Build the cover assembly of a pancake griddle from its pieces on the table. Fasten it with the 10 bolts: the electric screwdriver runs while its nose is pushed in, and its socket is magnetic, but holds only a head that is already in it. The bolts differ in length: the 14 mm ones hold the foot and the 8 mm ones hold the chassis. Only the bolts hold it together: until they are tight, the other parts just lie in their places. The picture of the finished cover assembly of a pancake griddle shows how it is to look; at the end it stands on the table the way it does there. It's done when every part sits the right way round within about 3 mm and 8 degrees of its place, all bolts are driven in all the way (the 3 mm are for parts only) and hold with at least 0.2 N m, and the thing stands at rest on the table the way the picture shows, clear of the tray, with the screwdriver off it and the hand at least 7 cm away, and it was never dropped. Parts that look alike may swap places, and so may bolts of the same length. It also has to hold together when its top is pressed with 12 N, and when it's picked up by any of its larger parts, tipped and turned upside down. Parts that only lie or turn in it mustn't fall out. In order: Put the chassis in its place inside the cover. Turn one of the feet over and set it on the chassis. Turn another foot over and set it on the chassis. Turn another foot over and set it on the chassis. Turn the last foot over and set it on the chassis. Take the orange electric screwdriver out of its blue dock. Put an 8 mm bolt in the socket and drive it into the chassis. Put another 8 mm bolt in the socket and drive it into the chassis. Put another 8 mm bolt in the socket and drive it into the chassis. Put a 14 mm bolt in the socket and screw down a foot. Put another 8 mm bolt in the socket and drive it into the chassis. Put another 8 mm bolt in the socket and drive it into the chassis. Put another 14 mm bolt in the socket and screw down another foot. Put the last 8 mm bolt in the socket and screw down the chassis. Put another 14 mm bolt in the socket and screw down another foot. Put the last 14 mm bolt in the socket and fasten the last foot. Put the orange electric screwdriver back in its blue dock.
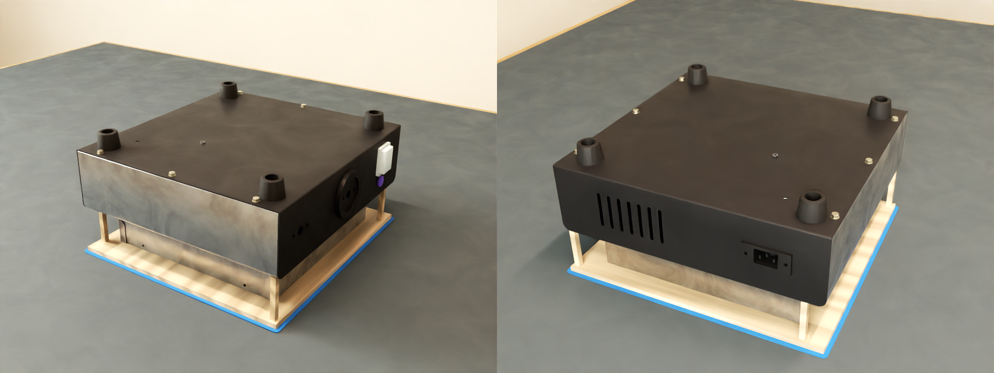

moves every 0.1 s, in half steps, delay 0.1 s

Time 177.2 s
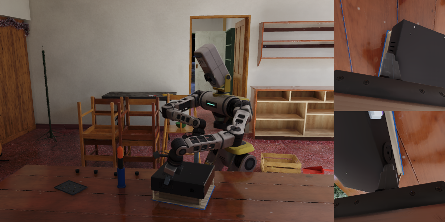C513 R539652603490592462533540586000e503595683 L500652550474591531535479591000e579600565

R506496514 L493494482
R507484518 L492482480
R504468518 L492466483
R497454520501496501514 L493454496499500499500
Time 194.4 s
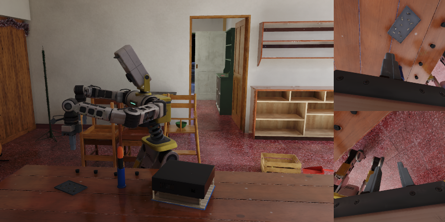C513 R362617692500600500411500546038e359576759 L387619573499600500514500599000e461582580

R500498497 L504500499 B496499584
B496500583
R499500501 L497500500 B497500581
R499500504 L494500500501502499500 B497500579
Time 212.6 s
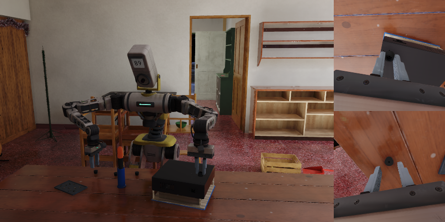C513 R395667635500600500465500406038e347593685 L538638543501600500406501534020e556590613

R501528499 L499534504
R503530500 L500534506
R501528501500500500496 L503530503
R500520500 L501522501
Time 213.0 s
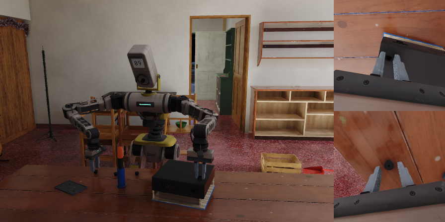C513 R395673635500600500465501406038e348595684 L538644544501600500406501534020e557592613

R500512500500500500487 L500516503500500500509
R500506500 L499512501
L499514501
hold
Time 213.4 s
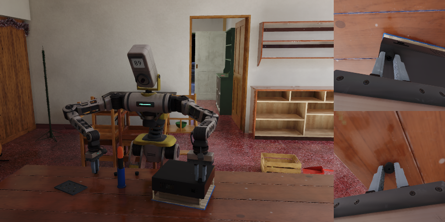C513 R395676635500600500466500406024e348596683 L538646544501600499406501534021e558594614

R500502497500500500494 L499512501503502500515
L499512501503502500506
R500500497500500500494 L499502499500500500500
hold
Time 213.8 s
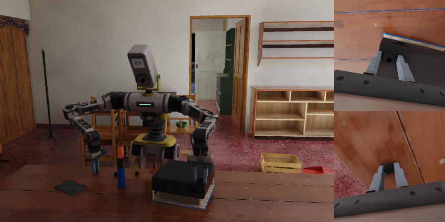C513 R395676635500600500465501406023e348596683 L538648544501600500406500535027e557594614

L500498500500500500504
R500500500 L500496500
L500490500
L499482499
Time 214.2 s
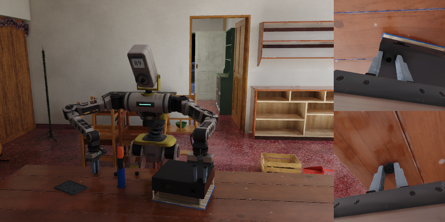C513 R395676634500600500466500406023e348596683 L538648544501600500406501534031e557594614

L499472499
L500472500
L500480503
L501490501
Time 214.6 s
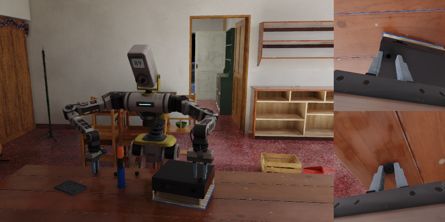C513 R395676635500600500466500406023e348596683 L538643544501600500406501534031e557592613

hold
hold
hold
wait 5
R500498500 L494498506500500503500
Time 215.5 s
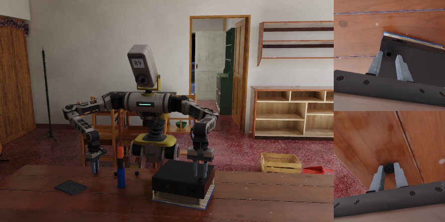C513 R395676635500600500466500406023e348596683 L538641544501600500406501534031e557591613

R501492501 L482496515501500510500
R507480499499500496500 L464492530506498520505
R517464492496498487500 L445490546510498533500
R533450487492498472500 L426486559513498541500
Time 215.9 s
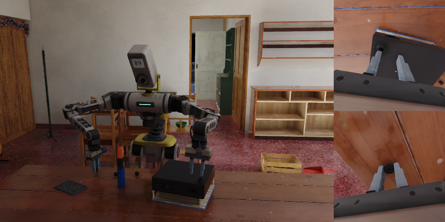C513 R396674635501600500466500406023e348596684 L534641547493600502406493534036e560592615

R550438482489498455500 L418480567512498547500
R562430475485496442500 L413476572514498548500
R569424471481496435500 L411476575515498550500
R572420468481496432500 L411478575515498550503
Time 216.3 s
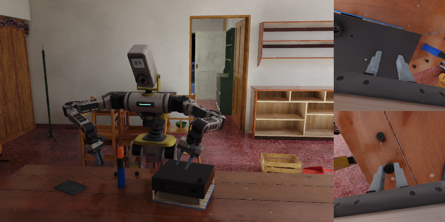C513 R407659630536593491469503405023e345593690 L515636563458590511415457530036e568597621

R571418466479496431500 L413476575515498550500
R569416468479498431500 L415476573515498550500e528518531
R568414469478498432500 L415474573517498551500
R565414472478498432500 L416472575517498551503
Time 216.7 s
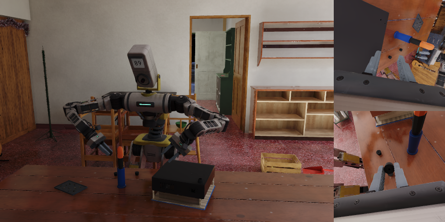C513 R422641623576561480472503404023e345595696 L496631579429568519435427522039e574601627

R562414475478498432500e510544493 L418472573515498550500
R560418475479500436500 L415472570515500550500
R560430478482500445500 L412472567515500550500
R558450479487500459500 L413472566517498548500
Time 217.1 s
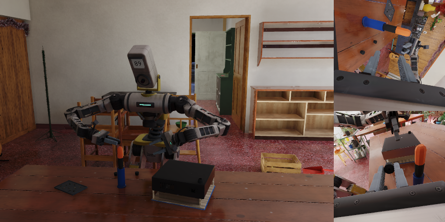C513 R435624617595517474474500404023e347604694 L478625595410536525466407512042e577608633

R555472485493500476500 L422474566515498547500
R550486490497500489500 L432476559513500538500
R538496493 L439482546508500528500
R524500496 L443488534506500517500
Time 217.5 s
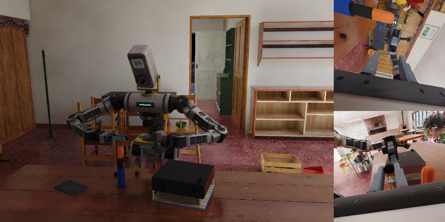C513 R445618614596500474474500404023e351613688 L464620607404508526493400503042e574619636

R513502496 L450496521
R507502499 L458498514
L466500511
L473500510500500500497
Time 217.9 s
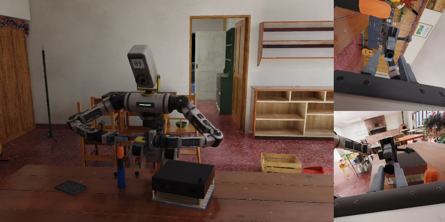C513 R449618613597500474474500403023e353614686 L453619612404500527501400500042e568624635

L480500506
L489500503500500500488
L494502503
hold
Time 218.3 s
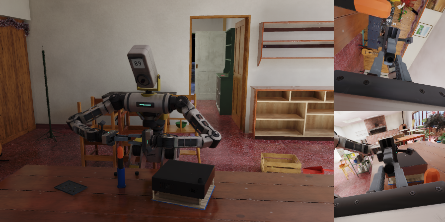C513 R449618614597500474474500403023e353614686 L449619613404499527501400500027e565626633

hold
L500500500500500500490
hold
hold
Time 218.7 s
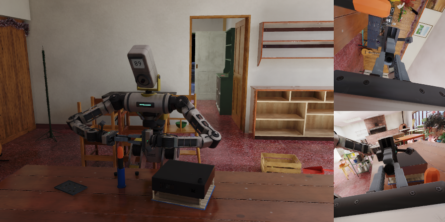C513 R449619614597501474474500403023e353614686 L448618614404499527501400500021e565626633

hold
L500502500499500499494
hold
R500498500
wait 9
R500498500500500500515
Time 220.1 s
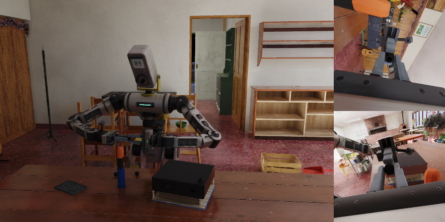C513 R449618614597500474474500403023e353614686 L448618614404499527501400501021e565626633

hold
R500500500500500500487
R500502500
R500502500500500500511
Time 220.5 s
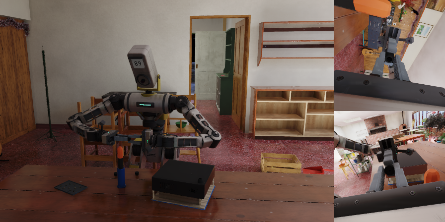C513 R449618614597500474474499403023e353614686 L448619614404500527500400501021e565625633

hold
R497502500500500500507
R483502506
R465502510 L501500499
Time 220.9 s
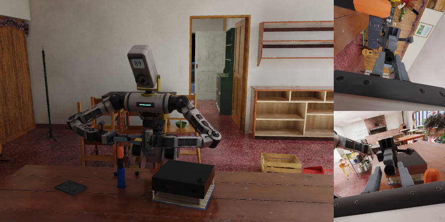C513 R448618614597500474474499403038e353614686 L448619613404500527500400501021e565625633

R453508515503500511500 L513500496500500494500
R450520518508500525500e472444528 L530502493496500487500
R463538520515500544500 L555506490492500477500
R474560517520500559500 L576510489490500467500
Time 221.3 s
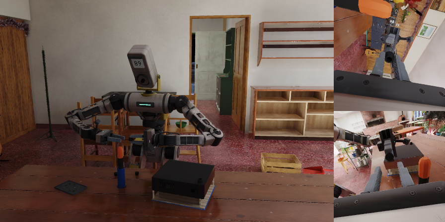C513 R439621617596514474474500404038e349608692 L453619612404507526494400503021e567622633

R483572517522502568500 L591514483489500460500
R484578518524502569500 L596514481486502458500
R483578517522502571500 L601516479486502458500
R480578514524504572500 L605520478486502458500
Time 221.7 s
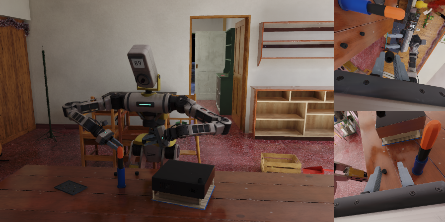C513 R435637621577561480473503404038e346594688 L472622609410536524466407512021e580607636

R480580514522504574500 L605522478486502458500
R477582517521504572500e546464410 L603522476486502458500
R474582517519506571500 L606524474487502456500e520462523
R473578515518506567500 L609526471487502456500
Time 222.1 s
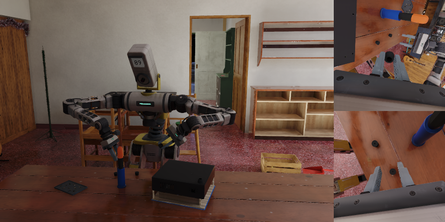C513 R431652624541591490469503405038e353585671 L492626604424561520442421520021e587595642

R479564513512504552500e560498427 L608526472487502456500
R486542508508502534500 L605520472486502458500
R491524506504500518500 L602520475486502458500
L602520472487502456500
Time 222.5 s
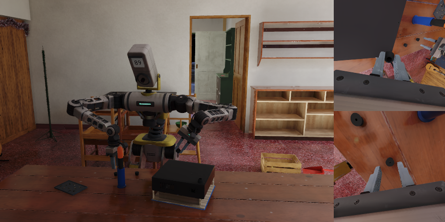C513 R427666627502600499466500406038e364584656 L518631598450586513419449528021e590590646

L602520472487502456500
L603518474487502456500
L602518475487502459500
L596520478490502462500
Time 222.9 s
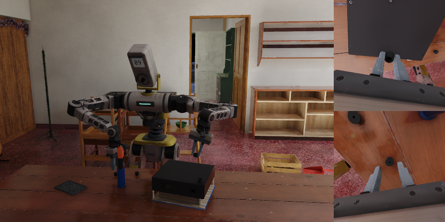C513 R426667627500600499466499406038e366584655 L540635592480598505408480533021e592588648

L576518483493502470500
L551512489494502480500
L525506494496502490500
L508502497499500496500
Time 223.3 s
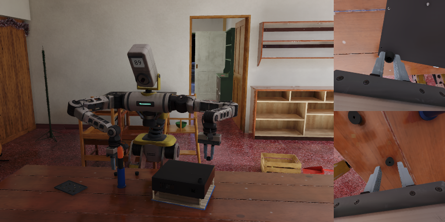C513 R427667627500600499466499406038e366584655 L554638589499600500406499535021e593587650

hold
hold
hold
hold
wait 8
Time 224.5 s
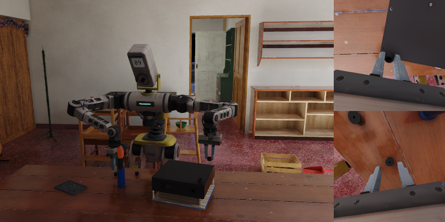C513 R427667627500600499466499406038e366584655 L555638589500600500406500534021e593587650

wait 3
R500504500 L501504501
R500510500 L501510501
R500520500 L500518503
R500528497 L499526504
R501532496 L499530504
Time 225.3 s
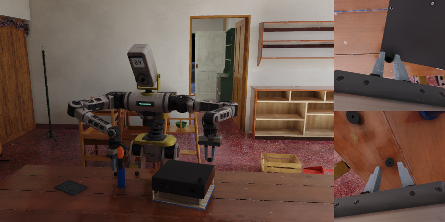C513 R427669627500600499466499406038e366585655 L555641589500600500406500534021e593587651

R501528499 L501528504
R501522501500500500496 L501522501
R501516499 L500514500
R501510499500500500490 L499510499500500500508
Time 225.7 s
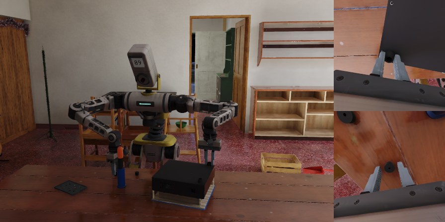C513 R427675627500600499466500406034e367589654 L555646590500600500406500534021e593587651

L500506500
R500500500 L501508501
R500500500500502500493 L501508501500500500515
L501508501500500500506
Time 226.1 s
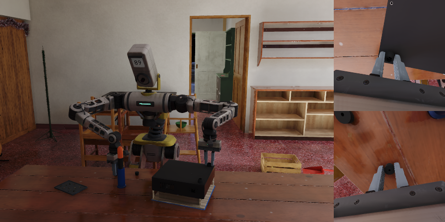C513 R427676627500600499466499406024e367590654 L555647590500600499406500534021e593587651

hold
hold
L500498500500500500504
L499492499
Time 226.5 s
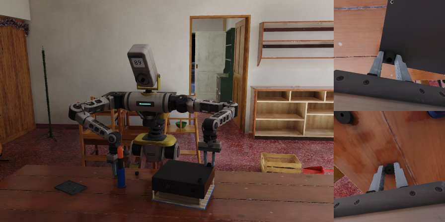C513 R427676627500600499465499406023e367590654 L555648590500600499406500534027e593587651

L500486497
L500478500
L500472500
L500474500
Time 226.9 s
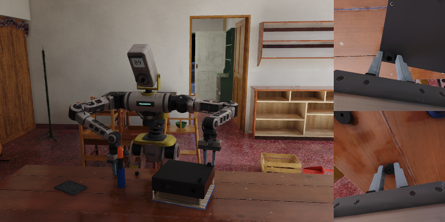C513 R427676627500600499465499406023e367590654 L555646590500600499406500534031e593587651

L499482499
hold
L500498500
hold
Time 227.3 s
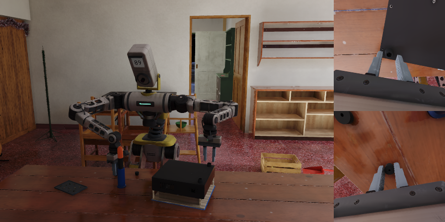C513 R427676627500600499465499406023e367590654 L555641589500600499406500534031e593586651

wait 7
R500496500 L492498500501500504500
R500490500 L476496504503500511500
R501476499500498494500 L450490512506498523505
R506460497497498486500 L418484522511498537500
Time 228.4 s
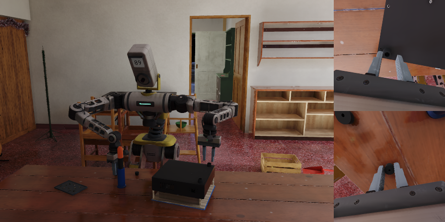C513 R427675627500600499465499406023e367589654 L553641590496600500406496534031e593587651

R510446493493498470500 L394480526514498548500
R516436487488498453500 L382480529515498552500
R520430486483498441500 L381478531515498552500
R521424485481496435500 L387476528515498552500
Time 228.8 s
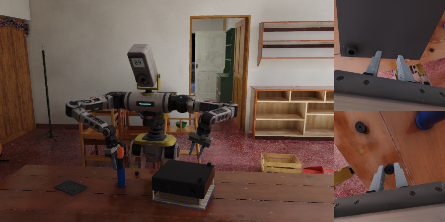C513 R428666625516599496467501406023e359586663 L535638594470595508410469531036e592588650

R521420482481496432500 L388474523517496554504
R521418482481496432500 L383474518517496554500
R517416483481498432500 L381474519517498554500e483528474
R517416486479498431500 L383474523517498554500
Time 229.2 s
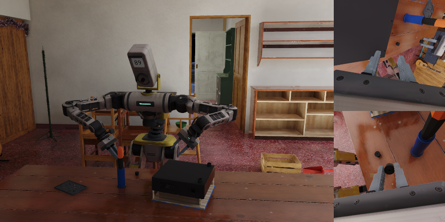C513 R434647622564575483471503404023e348590681 L508632600433572518432430523040e590592646

R516414487479498431500 L385470526517498554500
R516412487478498432500 L388468529517498554500
R517418486479498436500 L391468526515498552504
R524434485483498446500 L392468522515498552500e456568470
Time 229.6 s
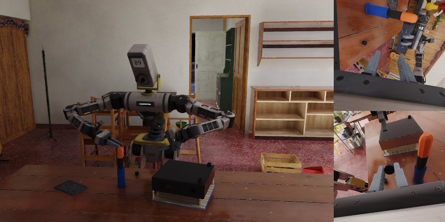C513 R437628619591532475473502404023e347600692 L483625606411538524464407512040e585601641

R534454483489500460500e518548485 L401472516514500545500
R542476486494500477500 L414476512511500534497
R542492489497500489500 L428484512507498521500
R535500493 L442496512503498511500
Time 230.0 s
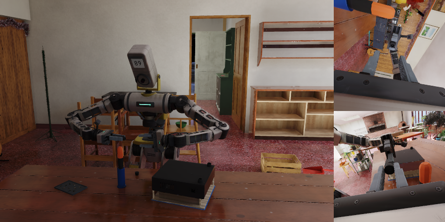C513 R443618615596502474474501404023e350610689 L462619610404505527496400501041e575615635

R525502494 L453502512
R514502497 L462500510
L469500508
R501500499 L479500507500500500503
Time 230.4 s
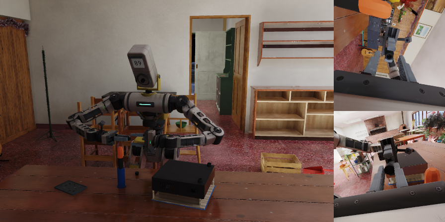C513 R449618614596500474474501404023e352613686 L451619612403499526501400500041e568620632

L490500504500500500486
L499498501
hold
hold
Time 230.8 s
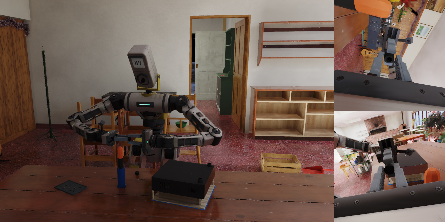C513 R449618614596500474474501404023e352613686 L448619613403499526501400500027e566621631

L500500500500500500490
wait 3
L500500500500500500494
hold
hold
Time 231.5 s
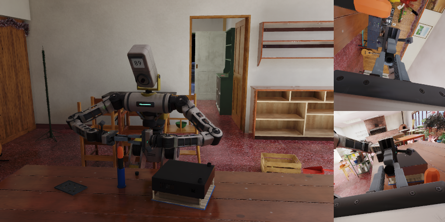C513 R449618614596500474474501404023e352613686 L448619613403499526501400500021e566621631

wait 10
R500500500500500500515
hold
R499500501500500500511
R499502501
R494502503500500500503 L500500500
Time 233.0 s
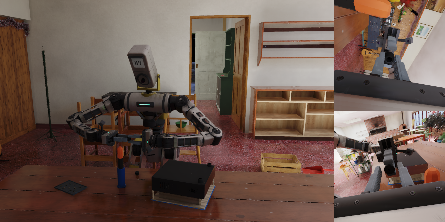C513 R449618614596500474474501404035e352613686 L448618613403499526501400500021e566621630

R479500504
R463502508501500504500 L503502497499500496500
R462512515504500516500 L513504485494500483500
R474526520510500530500 L524508468490500470500
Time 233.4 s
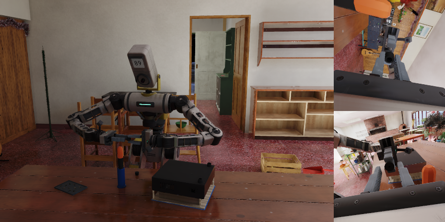C513 R446618614596500474474501404038e351612689 L448619613403500526500400500021e566620630

R500544520515498547500 L540516446485502453500
R520560517519500562500 L554524430479502439500
R531570517522502568500e505400431 L563528418478502432500
R532574519522502568500 L567530414479500431500
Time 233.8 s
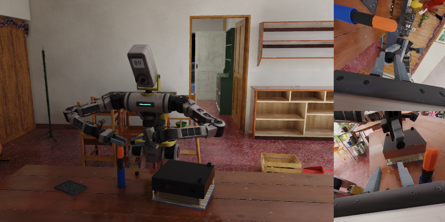C513 R443626618593528476474502403038e347599687 L454621605407527526474404509021e569605624

R530578519521502569500 L567532414478502429500
R525580520521502572500 L565530415478502429500
R523582517522504574500 L567530414478502429500
R521580516521506575500 L568532415478504429500
